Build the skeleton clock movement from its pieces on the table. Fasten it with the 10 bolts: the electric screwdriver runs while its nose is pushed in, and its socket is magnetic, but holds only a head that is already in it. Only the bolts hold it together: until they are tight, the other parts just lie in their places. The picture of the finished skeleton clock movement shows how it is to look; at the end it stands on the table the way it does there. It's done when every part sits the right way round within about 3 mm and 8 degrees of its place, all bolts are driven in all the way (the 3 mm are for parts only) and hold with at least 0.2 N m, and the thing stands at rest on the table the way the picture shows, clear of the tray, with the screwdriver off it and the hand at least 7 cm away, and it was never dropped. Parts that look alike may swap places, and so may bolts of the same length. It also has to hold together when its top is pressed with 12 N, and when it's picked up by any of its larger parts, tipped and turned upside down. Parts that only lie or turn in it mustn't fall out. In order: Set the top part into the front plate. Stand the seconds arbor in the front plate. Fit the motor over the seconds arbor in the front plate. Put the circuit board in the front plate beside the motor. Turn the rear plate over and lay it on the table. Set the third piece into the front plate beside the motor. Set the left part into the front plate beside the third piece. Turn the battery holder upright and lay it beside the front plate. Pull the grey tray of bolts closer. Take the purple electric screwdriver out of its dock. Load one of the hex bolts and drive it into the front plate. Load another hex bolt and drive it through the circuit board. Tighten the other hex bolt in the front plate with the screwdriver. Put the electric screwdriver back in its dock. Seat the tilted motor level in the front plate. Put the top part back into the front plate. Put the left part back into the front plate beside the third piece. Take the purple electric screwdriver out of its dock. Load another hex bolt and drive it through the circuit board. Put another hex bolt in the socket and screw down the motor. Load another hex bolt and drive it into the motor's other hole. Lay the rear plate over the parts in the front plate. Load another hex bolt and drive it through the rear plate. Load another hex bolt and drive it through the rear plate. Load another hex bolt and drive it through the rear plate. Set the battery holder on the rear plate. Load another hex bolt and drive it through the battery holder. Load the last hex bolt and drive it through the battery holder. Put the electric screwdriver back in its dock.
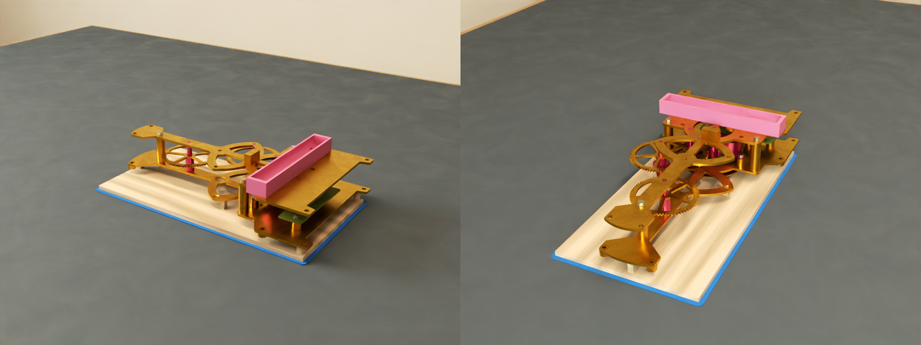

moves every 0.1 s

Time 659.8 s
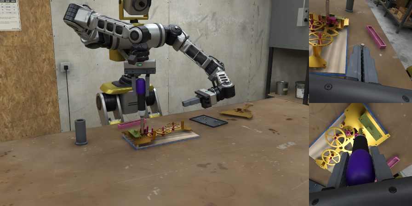C514 R488569536502600501400502502035e425498569 L530589583407521468468500595002e579566671

hold
hold
hold
hold
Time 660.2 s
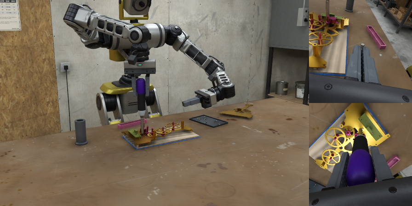C514 R488569536502600501400502502035e425498569 L530589583407521468468500595002e579566671

hold
hold
hold
hold
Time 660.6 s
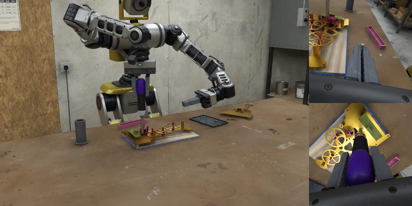C514 R488569536502600501400502502035e425498569 L530589583407521468468500595002e579566671

hold
hold
hold
hold
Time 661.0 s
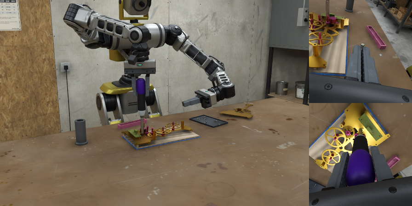C514 R488569536502600501400502502035e425498569 L530589583407521468468500595002e579566671

hold
hold
hold
hold
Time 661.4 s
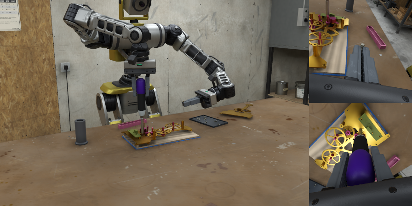C514 R488569536502600501400502502035e425498569 L530589583407521468468500595002e579566671

hold
hold
hold
hold
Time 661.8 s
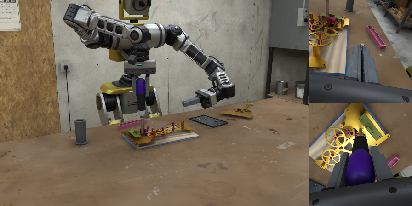C514 R488569536502600501400502502035e425498569 L530589583407521468468500595002e579566671

hold
hold
hold
hold
